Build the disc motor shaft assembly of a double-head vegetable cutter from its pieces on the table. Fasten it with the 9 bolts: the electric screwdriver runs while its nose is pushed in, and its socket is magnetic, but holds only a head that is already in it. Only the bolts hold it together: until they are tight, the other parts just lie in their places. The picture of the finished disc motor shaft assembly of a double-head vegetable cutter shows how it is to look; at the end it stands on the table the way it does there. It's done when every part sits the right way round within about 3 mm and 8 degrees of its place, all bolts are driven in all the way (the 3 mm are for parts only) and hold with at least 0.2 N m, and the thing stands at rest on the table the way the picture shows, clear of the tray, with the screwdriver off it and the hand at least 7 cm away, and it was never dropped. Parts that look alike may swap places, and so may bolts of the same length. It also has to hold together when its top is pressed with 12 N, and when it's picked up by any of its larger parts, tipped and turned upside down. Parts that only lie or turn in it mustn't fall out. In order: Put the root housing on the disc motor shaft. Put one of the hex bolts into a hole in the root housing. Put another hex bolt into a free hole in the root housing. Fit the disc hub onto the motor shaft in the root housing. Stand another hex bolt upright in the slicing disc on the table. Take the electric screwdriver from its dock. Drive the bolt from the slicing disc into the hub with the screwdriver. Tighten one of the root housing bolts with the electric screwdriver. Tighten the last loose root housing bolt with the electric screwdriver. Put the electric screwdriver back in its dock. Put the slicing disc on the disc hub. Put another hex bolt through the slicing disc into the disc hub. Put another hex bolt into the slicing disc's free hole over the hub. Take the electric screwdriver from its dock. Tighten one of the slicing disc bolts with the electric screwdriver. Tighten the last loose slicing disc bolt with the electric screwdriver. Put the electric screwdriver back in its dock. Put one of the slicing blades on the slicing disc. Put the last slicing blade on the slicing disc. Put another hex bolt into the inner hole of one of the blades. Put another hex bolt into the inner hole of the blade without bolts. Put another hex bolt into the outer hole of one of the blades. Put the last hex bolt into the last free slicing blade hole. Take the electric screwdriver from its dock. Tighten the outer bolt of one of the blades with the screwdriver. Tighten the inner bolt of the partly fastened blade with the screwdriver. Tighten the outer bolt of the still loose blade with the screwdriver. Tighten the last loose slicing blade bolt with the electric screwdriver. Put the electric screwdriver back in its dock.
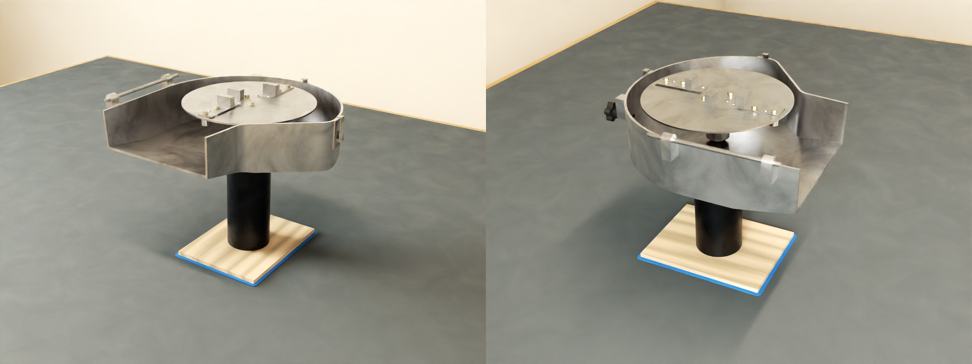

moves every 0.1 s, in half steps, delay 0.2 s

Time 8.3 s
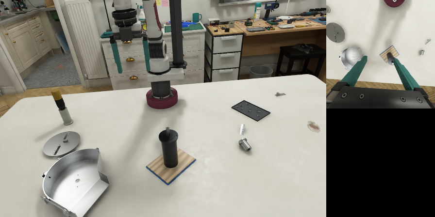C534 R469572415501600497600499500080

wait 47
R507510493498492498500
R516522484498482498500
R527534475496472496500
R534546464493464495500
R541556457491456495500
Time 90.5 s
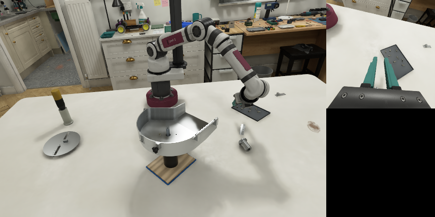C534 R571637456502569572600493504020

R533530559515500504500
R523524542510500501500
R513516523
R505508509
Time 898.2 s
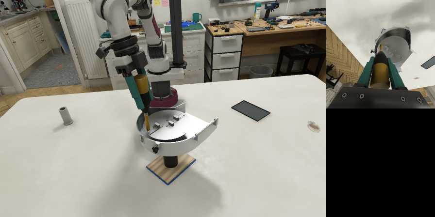C534 R478583378521597488550500587036

hold
R502504500
hold
R502506500
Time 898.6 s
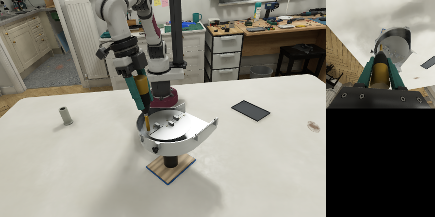C534 R478583378521597489550499587036

hold
hold
R500506498
R500508498
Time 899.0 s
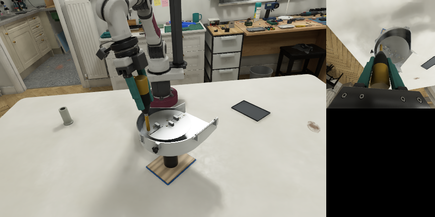C534 R478583378521597488549500587036

R500508498
hold
R500508500
hold
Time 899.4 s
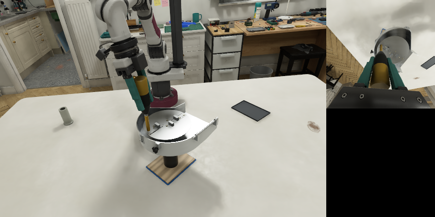C534 R478584378522597489550499587036

hold
hold
hold
hold
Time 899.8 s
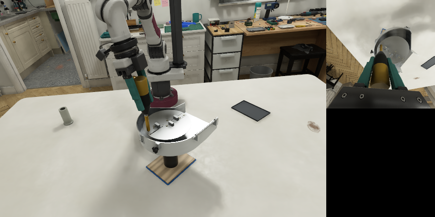C534 R478584378522597489550499587036

hold
hold
hold
hold
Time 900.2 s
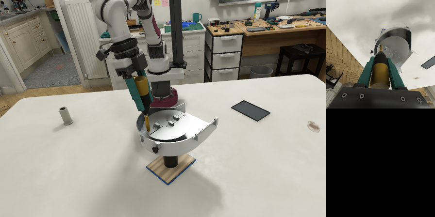C534 R478584378522597489550499587036

hold
R502508498
hold
hold
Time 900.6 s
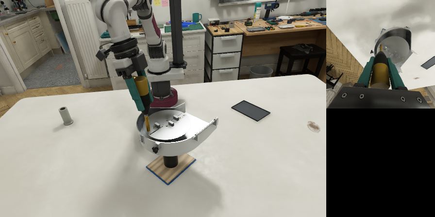C534 R478584378522597489550499587036

hold
R500508500
hold
hold
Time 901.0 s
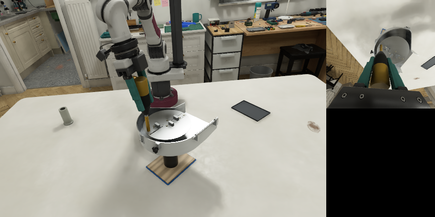C534 R478584378521597489549499587036

hold
hold
hold
R500508498
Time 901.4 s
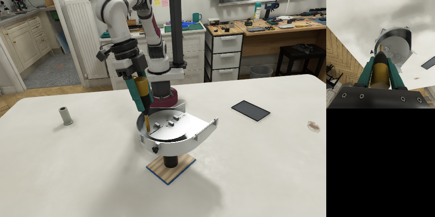C534 R478585378522597489549499587036

hold
hold
hold
hold
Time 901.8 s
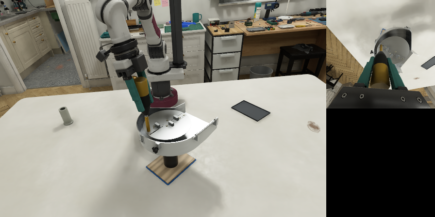C534 R478585378522597489550499587036

hold
hold
R502506498
hold
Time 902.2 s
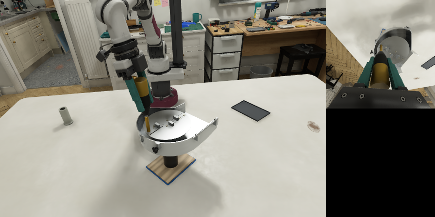C534 R478585378522597489550499587036

hold
R500508500
hold
hold
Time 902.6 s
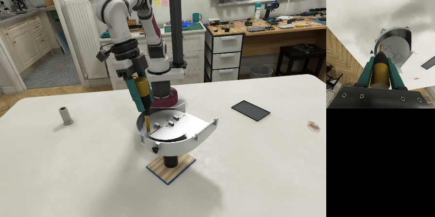C534 R478585378521597489549499587036

R502506498
hold
hold
hold
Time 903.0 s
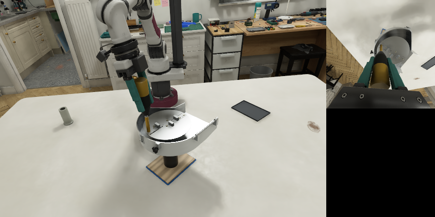C534 R478585378521597489549499587036

hold
R502508500
hold
hold
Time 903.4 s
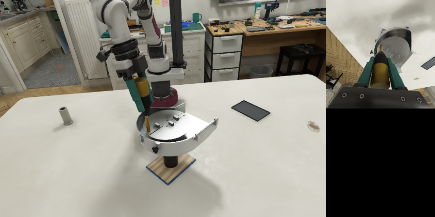C534 R478585378521597489549499587036

hold
R502508498
hold
hold
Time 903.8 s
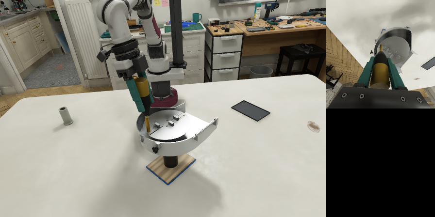C534 R478585378521597489549499587036

hold
R500510498
hold
hold
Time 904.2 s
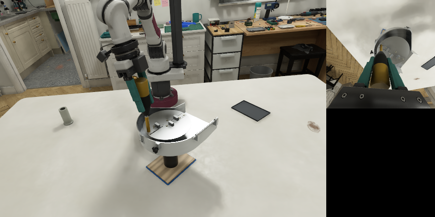C534 R478585378521597489549499587036

hold
hold
hold
hold
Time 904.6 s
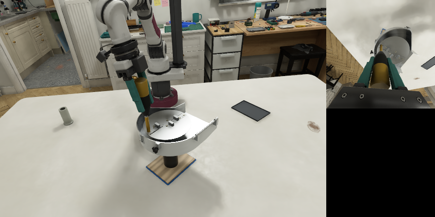C534 R478585378522597489550499587036

hold
hold
hold
hold
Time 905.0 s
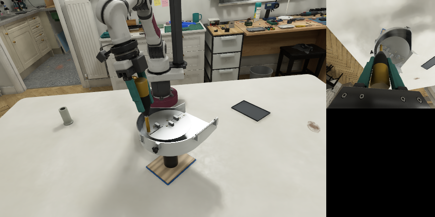C534 R478585378522597489550499587036

hold
hold
hold
R502502500
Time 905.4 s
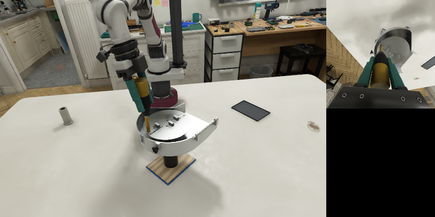C534 R478585378522597489550499587036

R502494500
R502488498
R502484498
R502482498
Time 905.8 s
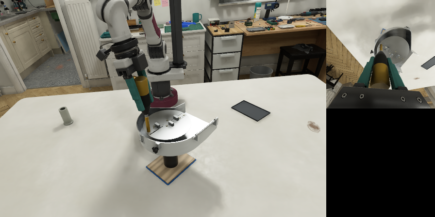C534 R478584378521597489549499587036

hold
hold
hold
hold
hold
